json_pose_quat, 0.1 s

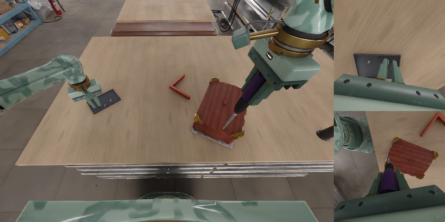R 382 -210 288, 0 -1 -100, 100 10 0, 34. L 532 333 46, 0 1 -100, -46 89 0, 12. Base. Head 0 56. Camera 165 0 533, 56 0 -83, 0 -100 0
{"right": {"position": [0.382, -0.210, 0.288], "rotation": [0.003, 0.672, 0.740, -0.004], "gripper": 0.034}, "left": {"position": [0.532, 0.333, 0.046], "rotation": [0.001, -0.238, 0.971, 0.003], "gripper": 0.012}, "base": [0.000, 0.000, 0.000], "head": [0.001, 0.978]}

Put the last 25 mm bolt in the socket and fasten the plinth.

{"right": {"position": [0.380, -0.210, 0.288], "rotation": [0.004, 0.672, 0.740, -0.003], "gripper": 0.024}, "head": [0.003, 0.976]}
